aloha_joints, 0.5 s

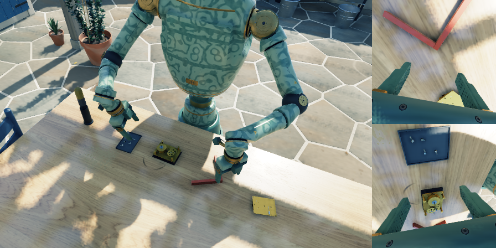R joints 38 27 -39 90 107 -124 -20, 426 -154 132, -22 32 -92, -96 -23 15, 90. L joints 39 43 -49 92 86 -107 -60, 450 292 93, 0 1 -100, -77 64 0, 81. Torso joints 400. Base. Camera 1054 351 983, -64 -26 -72, -41 91 3
[0.679, 0.746, -0.863, 1.602, 1.503, -1.867, -1.056, 0.74, 0.663, 0.477, -0.689, 1.562, 1.871, -2.156, -0.354, 0.82, 0.400, 0.000, 0.000, 0.000]

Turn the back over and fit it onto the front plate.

[0.657, 0.863, -0.727, 1.399, 1.551, -1.768, -0.869, 0.90, 0.663, 0.477, -0.689, 1.563, 1.871, -2.156, -0.353, 0.82, 0.399, 0.000, 0.000, 0.000]
